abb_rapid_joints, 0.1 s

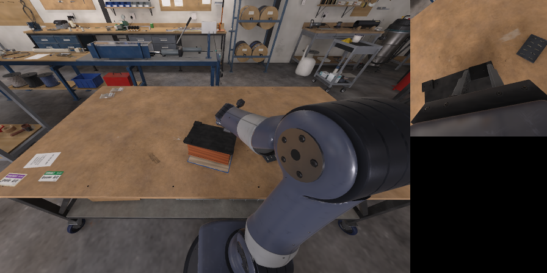R joints -12 14 102 -41 33 -117, 543 23 248, 64 -24 -74, -36 -93 -2, 42. Torso joints 430. Base. Head 0 45. Camera 21 154 698, 70 0 -71, 0 -100 0
MoveAbsJ [-12.5,13.9,101.8,-41.3,33.5,-117.2], vmax, fine, tool0;
g_MoveTo 41.6;
Set_torso [430.0];
Set_base [0.0,0.0,0.0];
Set_head [0.0,45.4];

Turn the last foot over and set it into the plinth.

MoveAbsJ [-12.7,14.4,104.4,-44.8,29.7,-115.7], vmax, fine, tool0;
g_MoveTo 31.6;
